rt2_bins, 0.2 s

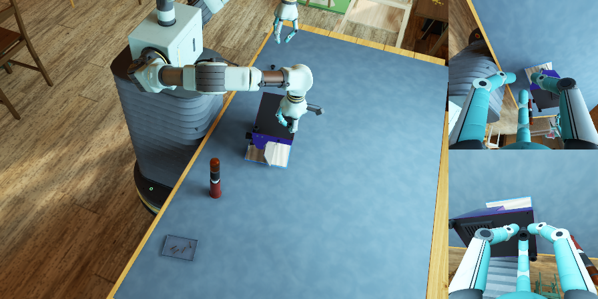R 577 -125 1008, 0 9 -100, -49 -87 -8, 17, tips 0 -17 146, 15 8 146, -14 8 146. L 408 256 1077, 0 -23 -97, 93 35 -8, 31, tips 0 23 146, 20 -12 146, -20 -11 146. Base. Camera 713 -1063 2034, -24 57 -79, 92 40 1

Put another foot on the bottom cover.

0 130 127 127 122 128 126 250 128 128 128 128 128 128 128 128 128 126 141 127 148 127 140 199 128 128 128 128 128 128 128 128 128 128 128 128
